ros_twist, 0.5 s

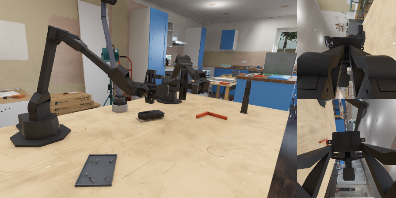R 346 -19 214, 0 100 -1, 0 1 100, 56. L 343 6 214, -69 -72 -1, 0 2 -100, 7. Camera 836 -689 337, -64 74 -23, 75 66 4

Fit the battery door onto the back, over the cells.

right_twist: {linear: {x: 0.000, y: 0.000, z: 0.000}, angular: {x: 0.00, y: 0.00, z: 0.00}}
right_gripper: {position: 0.066}
left_twist: {linear: {x: -0.001, y: 0.001, z: -0.003}, angular: {x: 0.01, y: -0.01, z: 0.00}}
left_gripper: {position: 0.003}
